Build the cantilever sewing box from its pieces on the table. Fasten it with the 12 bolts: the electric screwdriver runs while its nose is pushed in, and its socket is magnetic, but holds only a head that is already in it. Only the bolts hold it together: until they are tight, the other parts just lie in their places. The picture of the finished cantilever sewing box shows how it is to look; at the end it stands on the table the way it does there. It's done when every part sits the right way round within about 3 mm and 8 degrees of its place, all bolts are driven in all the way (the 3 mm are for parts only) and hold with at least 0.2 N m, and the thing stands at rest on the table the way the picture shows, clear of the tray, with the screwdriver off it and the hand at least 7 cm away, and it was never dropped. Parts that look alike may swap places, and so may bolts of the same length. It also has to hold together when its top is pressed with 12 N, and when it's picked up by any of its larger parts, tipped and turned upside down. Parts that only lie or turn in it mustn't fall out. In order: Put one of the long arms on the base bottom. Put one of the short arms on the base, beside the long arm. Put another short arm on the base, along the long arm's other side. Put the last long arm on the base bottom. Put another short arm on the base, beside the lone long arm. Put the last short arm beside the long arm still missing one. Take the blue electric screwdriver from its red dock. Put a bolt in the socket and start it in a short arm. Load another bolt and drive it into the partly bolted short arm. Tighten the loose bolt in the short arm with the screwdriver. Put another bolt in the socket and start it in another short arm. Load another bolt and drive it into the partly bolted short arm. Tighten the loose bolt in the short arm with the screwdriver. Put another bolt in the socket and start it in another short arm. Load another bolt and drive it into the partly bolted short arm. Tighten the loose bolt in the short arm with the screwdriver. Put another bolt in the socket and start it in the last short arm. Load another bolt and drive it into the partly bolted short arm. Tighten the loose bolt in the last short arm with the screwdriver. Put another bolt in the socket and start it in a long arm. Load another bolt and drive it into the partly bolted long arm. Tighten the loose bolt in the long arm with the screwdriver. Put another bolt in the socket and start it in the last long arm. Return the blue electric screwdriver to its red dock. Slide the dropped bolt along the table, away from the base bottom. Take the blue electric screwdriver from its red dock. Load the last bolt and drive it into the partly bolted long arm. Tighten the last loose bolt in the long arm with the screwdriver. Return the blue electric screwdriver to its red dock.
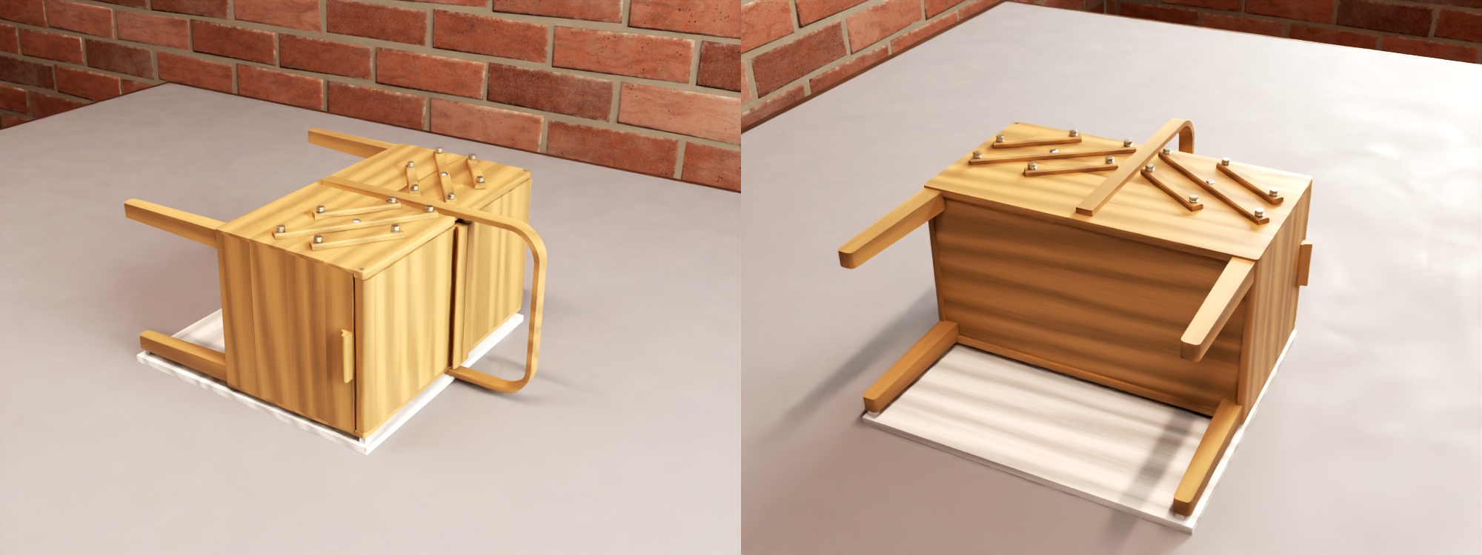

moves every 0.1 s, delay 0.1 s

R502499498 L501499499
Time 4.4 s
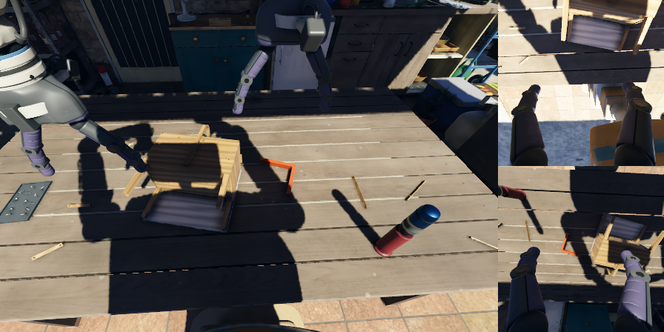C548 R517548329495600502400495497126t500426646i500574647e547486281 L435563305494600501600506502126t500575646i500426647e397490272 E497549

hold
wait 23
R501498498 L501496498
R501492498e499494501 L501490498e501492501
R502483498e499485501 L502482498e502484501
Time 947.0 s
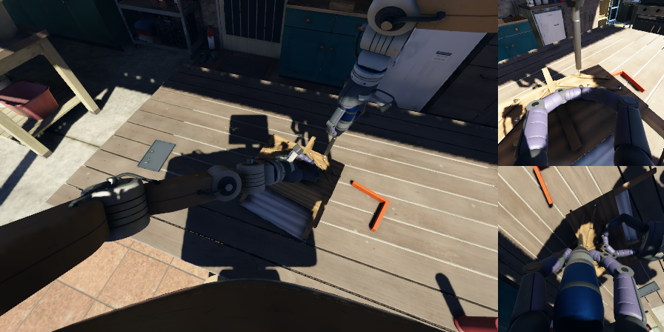C555 R563600353494600500412495453022t500479645i500518646e584512302 L547628346578537551553505415000t500507630i500494631e444584287 E500555

hold
hold
hold
hold
hold
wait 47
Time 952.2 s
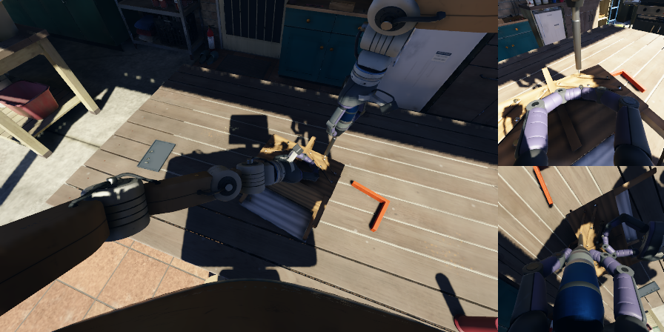C555 R563600353494600500412495453022t500479645i500518646e584512302 L547628346578537551553505415000t500507630i500494631e444584287 E500555

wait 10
R499498498
R499499498
hold
R500499497
R500499497
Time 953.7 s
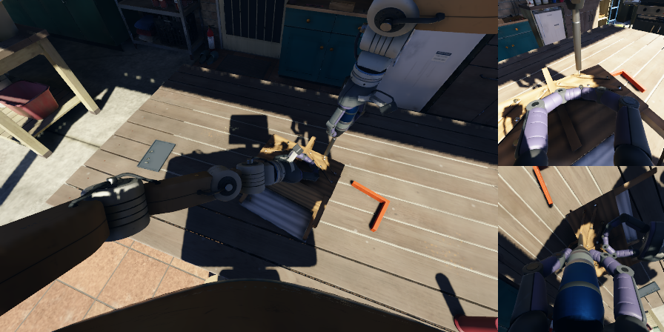C555 R563600353494600500412495453022t500479645i500518646e584512302 L547628346578537551553505415000t500507630i500494631e444584287 E500555

R499499497
hold
R499498498
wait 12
R499498498
R500500498
R500502498
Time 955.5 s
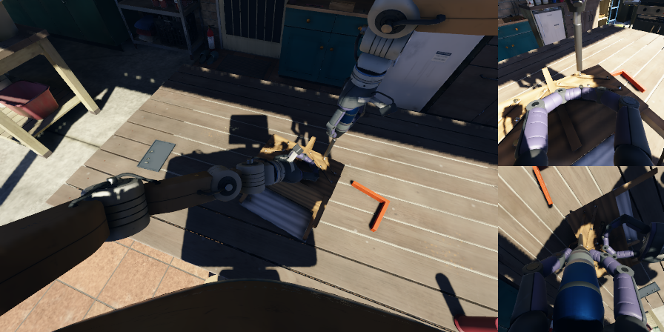C555 R563601353494600500412495453022t500479645i500518646e584512302 L547628346578537551553505415000t500507630i500494631e444584287 E500555

hold
hold
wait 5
Lt500497498
hold
hold
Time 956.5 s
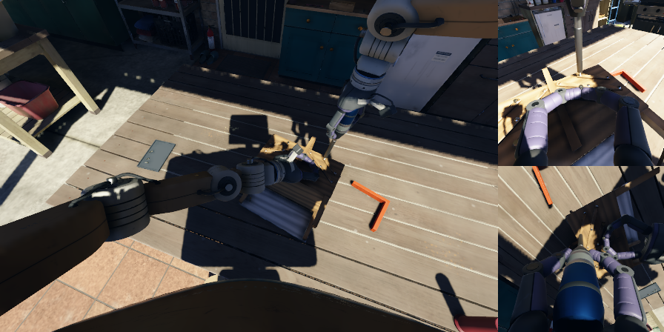C555 R563602353494600500412495453022t500479645i500518646e585513302 L547628346578537551553505415000t500507630i500494631e444584287 E500555

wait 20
R499499498
hold
R499500498
hold
R500499498
hold
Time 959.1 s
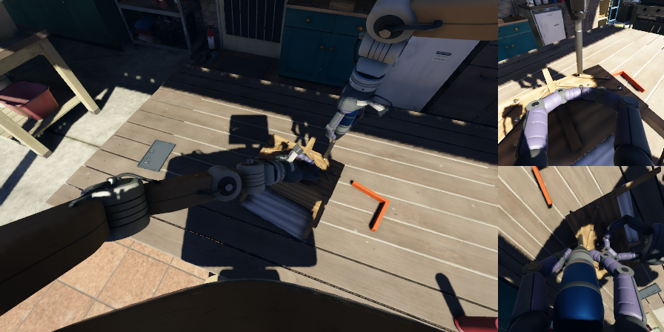C555 R563603352494600500412495453022t500479645i500518646e585513302 L547628346578537551553505415000t500507630i500494631e444584287 E500555

R500498497
R499498497
R498498497
R498498498
R498498499
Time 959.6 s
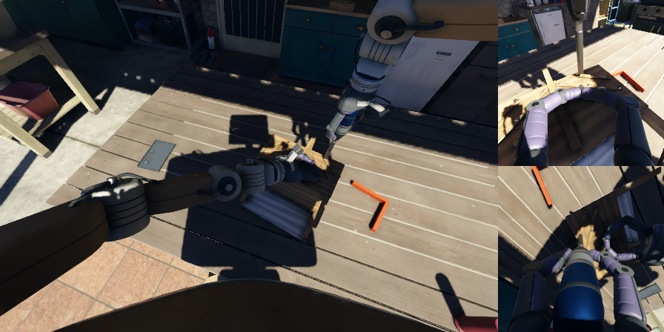C555 R563603352494600500412495453022t500479645i500518646e585513302 L547628346578537551553505415000t500507630i500494631e444584287 E500555

R499499500
hold
hold
hold
R499499498
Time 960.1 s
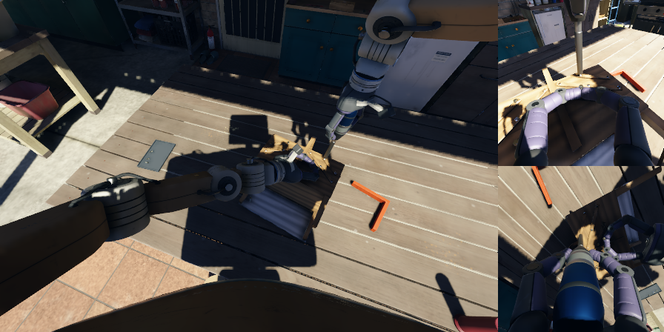C555 R563603353494600500412495453022t500479645i500518646e585514303 L547628346578537551553505415000t500507630i500494631e444584288 E500555

R499500498
R499501498
R499502498
R499503498e500509503
R500503498
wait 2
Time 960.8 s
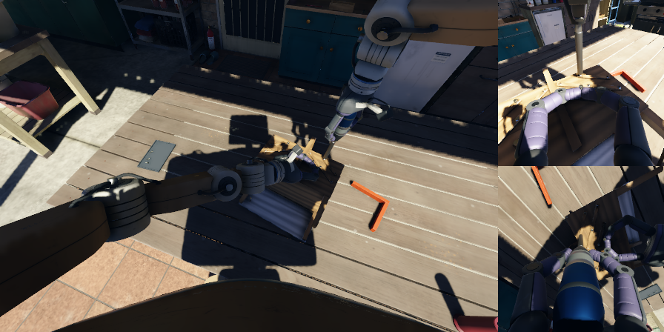C555 R563605353494600500412495453022t500479645i500518646e585516303 L547628346578537551553505415000t500507630i500494631e445584288 E500555

hold
hold
hold
hold
hold
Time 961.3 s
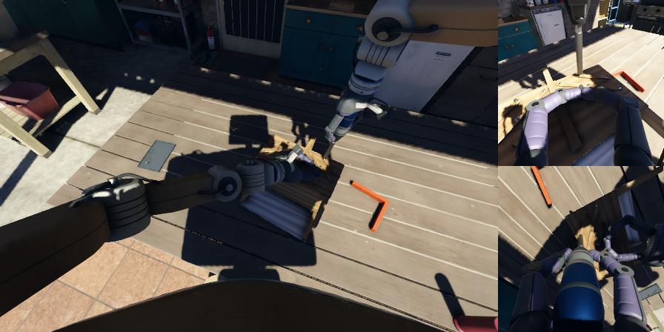C555 R563605353494600500412495453022t500479645i500518646e586516303 L548628346578537551553505415000t500507630i500494631e445584288 E500555

hold
hold
hold
hold
R499500498
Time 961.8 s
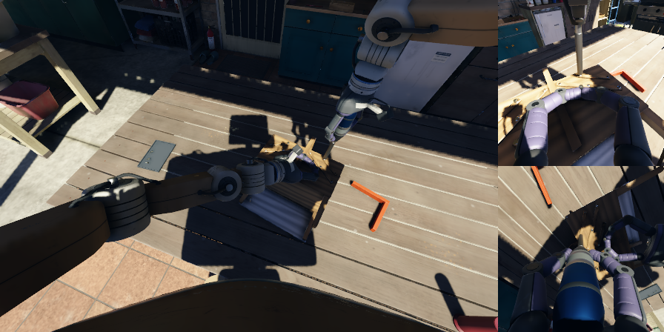C555 R563605353494600500412495453022t500479645i500518646e586516303 L548628346578537551553505415000t500507630i500494631e445584288 E500555

R499499498
hold
hold
hold
hold
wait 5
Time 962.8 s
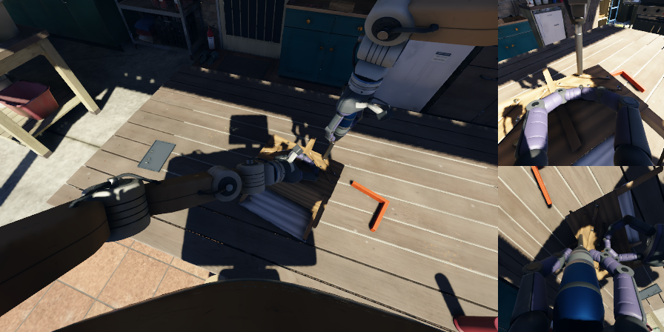C555 R563604353494600500412495453022t500479645i500518646e585516303 L547628346578537551553505415000t500507630i500494631e445584287 E500555

hold
R499498498 L499498499501500499500
R499494498 L501496499502500497500
R499489498 L502494499503500495500
R499483498 L503493498503500493500
R499477496 L502493497504500493500
R499470494 L503492496505499493500
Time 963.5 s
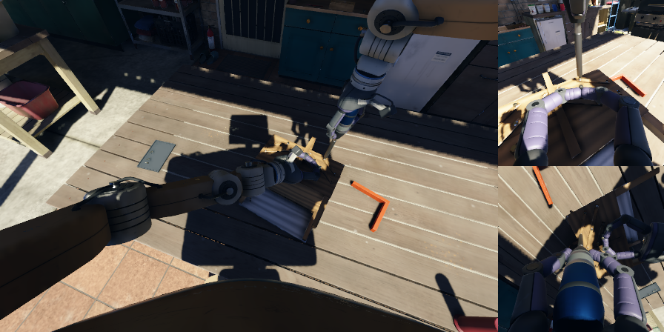C555 R563601352494600500412495453022t500479645i500518646e585514302 L549627346580530552553505415000t500507630i500494631e445585286 E500555

R495464492 L501492493505499492500
R484465488 L491491490506500490500
R471473485e483482494 L479491488506500489500
R460484484 L469490486506500488500
R456493484 L465490485506500489500e468511491
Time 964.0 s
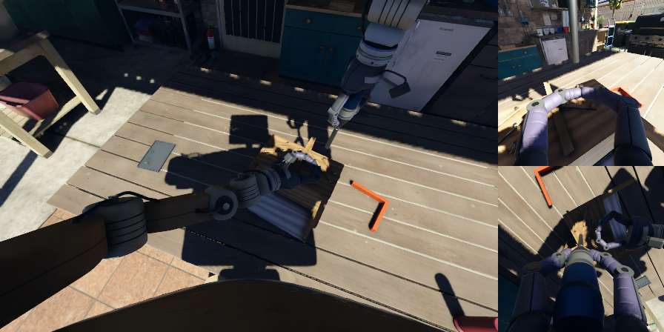C555 R557586348494600500412495453022t500479645i500518646e583504299 L546623343583513554554504416000t500507630i500494631e441591281 E500555

R455498483 L464492486505500493500
R456500482e475498501 L465495487503500496500
R459499482e474495498 L468496489
R464498485 L473496491501500498500
R473499489 L481497495
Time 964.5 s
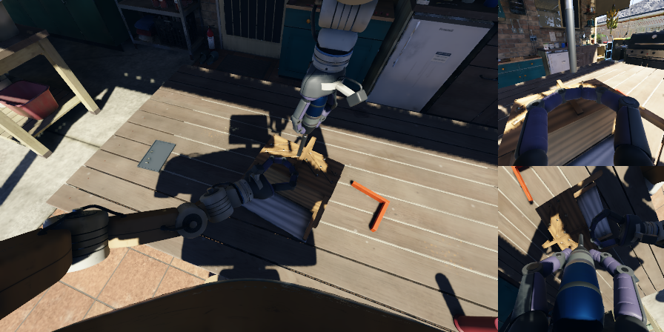C555 R535585340495600500412496453022t500479645i500518646e571501299 L529620337583501555555503417000t500507630i500494631e424594277 E500555

R483500493 L489498498
R493499496 L498498500501501499500
L504498501
R501498498 L506498502
L505498502
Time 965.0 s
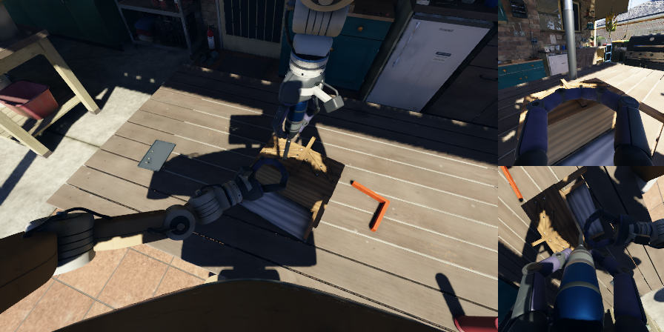C555 R527585338495600500412495453022t500479645i500518646e566502299 L525619337584499555555503416000t500507630i500494631e420594276 E500555

L503498501
hold
hold
hold
hold
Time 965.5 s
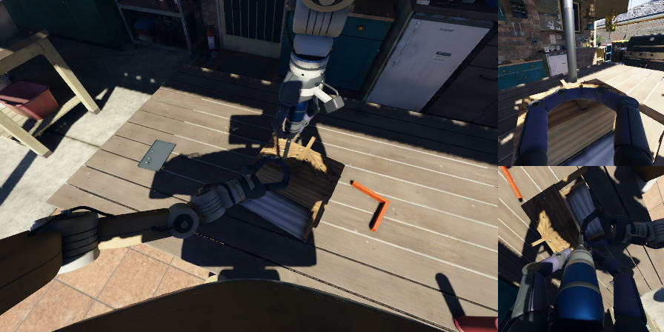C555 R527585338495600500412495453022t500479645i500518646e566502299 L526619337584498555555503416000t500507630i500494630e421594276 E500555

hold
hold
hold
hold
hold
hold
hold
hold
Li500504498
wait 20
L500498500
R500498497 L499498501
L499497502
L498497502
R501497498 L499497502
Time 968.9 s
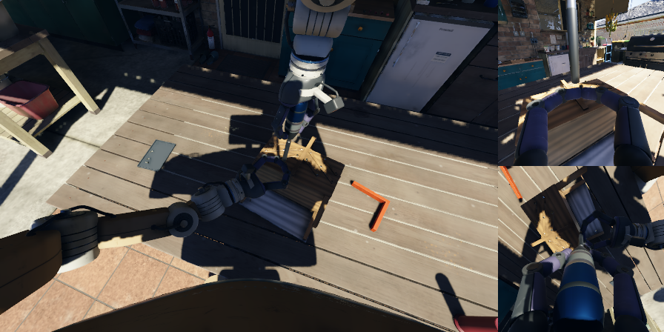C555 R527585337495600500412495453022t500479645i500518646e566502299 L526618338584498555555503416000t500507630i500494630e421594277 E500555

R501497497 L499498502
L499498500
hold
hold
hold
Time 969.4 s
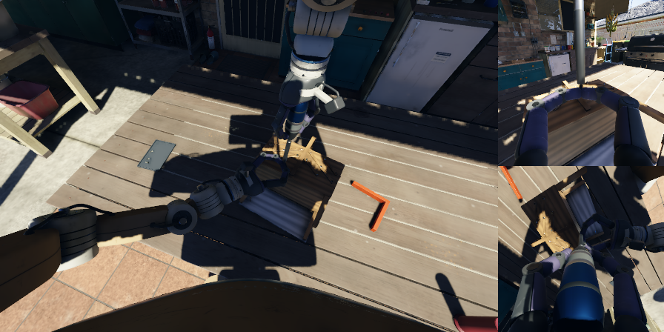C555 R527585337495600500412495453022t500479645i500518646e566502299 L525618339584498555555503416000t500507630i500494630e420594277 E500555

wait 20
L500497499t500496497i500506496
L500496499
L499496499t500495497i500507496
L499496499
Lt500497498i500504498
L500496499
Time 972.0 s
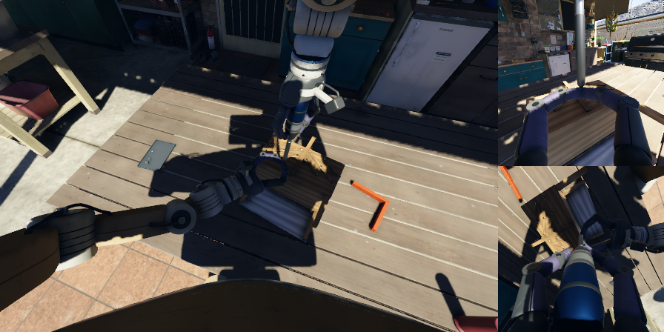C555 R527585337495600500412495453022t500479645i500518646e566502299 L525617339584498555555503416000t500507630i500494630e420593277 E500555

hold
hold
hold
hold
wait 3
R501499499500489500500e497497498
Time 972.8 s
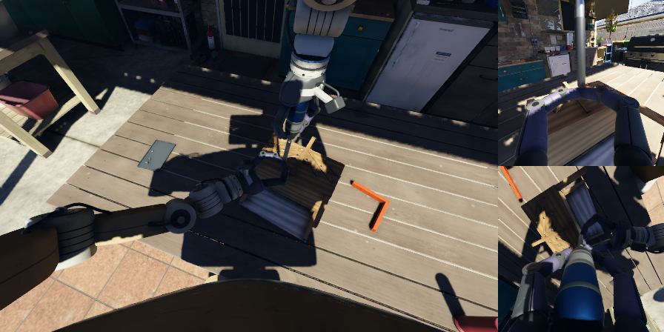C555 R527585337495600500412495453022t500479645i500518646e566502299 L525616339584498555555503416000t500507630i500494630e419593278 E500555

R501499499500469500500
R500499500500452500500
R500498500500446500500
R501498500500444500500
R501498500501445501500
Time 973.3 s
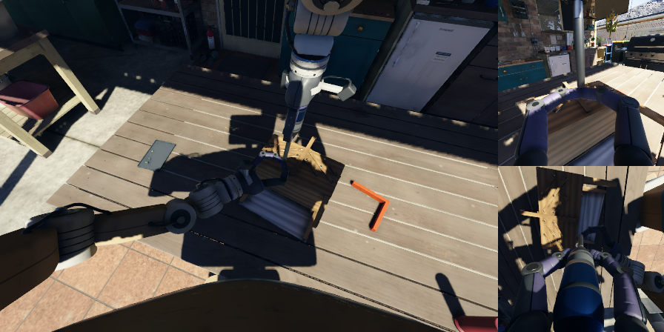C555 R525585337497600496472495404022t500479645i500518646e564497296 L525616339584498555555503416000t500507630i500494630e419593278 E500555

R501499500500445501500
R501498500500445500500 Lt500496498i500506497
R500498500500465500500e497503501 Lt500497498i500504498
R500498498501507500500
R501498497500541501500 Lt500496498i500505497
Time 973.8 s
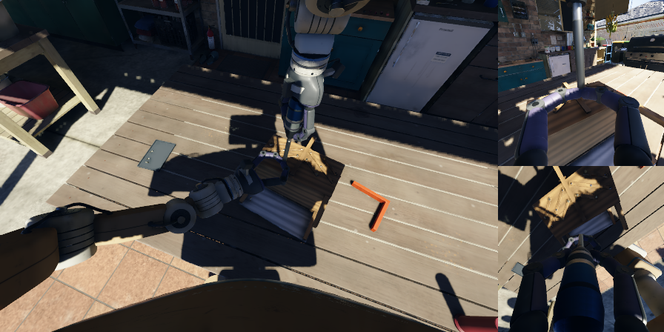C555 R525585337500600494539495408022t500479645i500518646e563495295 L525616339584498555555503416000t500507630i500494631e420593278 E500555

R501499497500555500500 Lt500496497i500506496
R500499497500556500500 Lt500495497i500507496
R500499496500555500500e501509505 Li500508495
R500498496500555500500
R499498496500556500500e499505503
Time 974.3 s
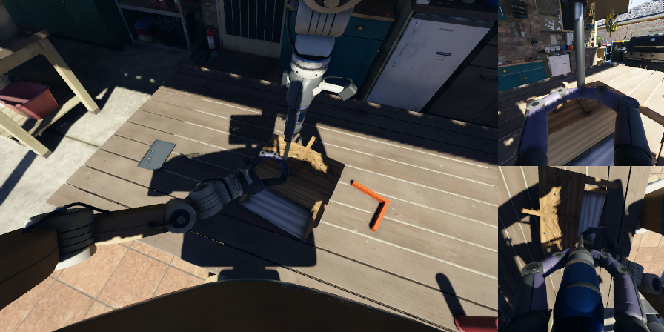C555 R526585337495600497448495415022t500479645i500518646e566500298 L525616339584499555555503416000t500507630i500494631e419593278 E500555

R499498497500546500500
R500499498500524500500
hold
hold
hold
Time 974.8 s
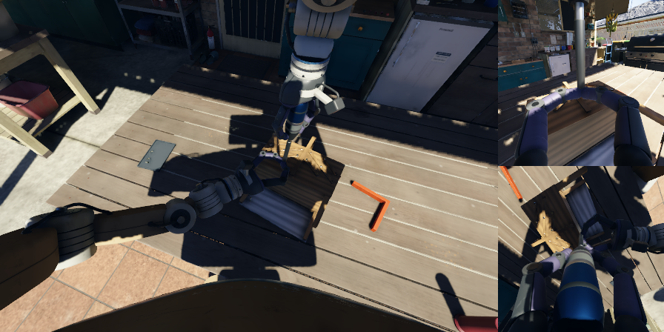C555 R527586337495600500412495453022t500479645i500518646e567502299 L525616339584499555555503416000t500507630i500494631e419593278 E500555

R500498498 Li500507496
Lt500496497
Li500506496
hold
Li500506497
L500499499i500505497
L500500499
L500502499
L500504499t500497498
L500506498
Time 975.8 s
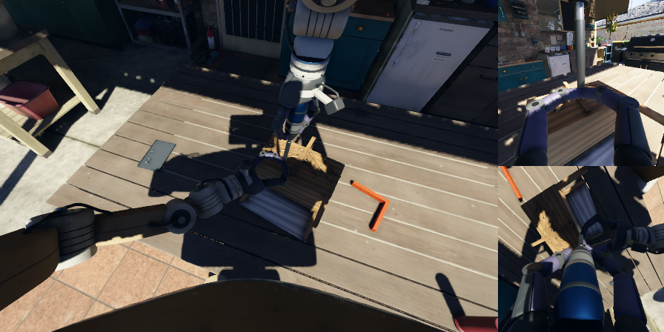C555 R527586337495600500412495452022t500479645i500518646e567502299 L525617339584498555555503416000t500507630i500494631e420594277 E500555

L501507498
L501506498
Rt500521491 L500503499
L499502499i500505497
L500500499
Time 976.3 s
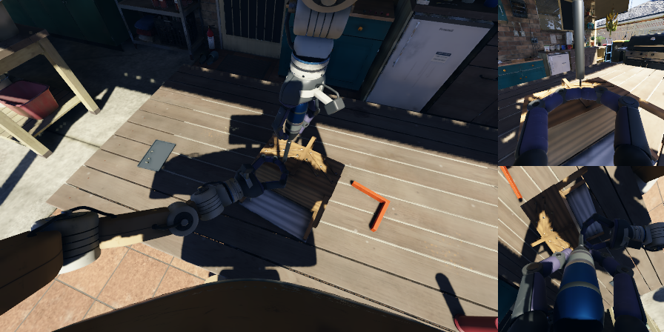C555 R527586337495600500412495452022t500479645i500518646e567502299 L525620339584498555555503416000t500506630i500495630e421595276 E500555

hold
hold
hold
hold
hold
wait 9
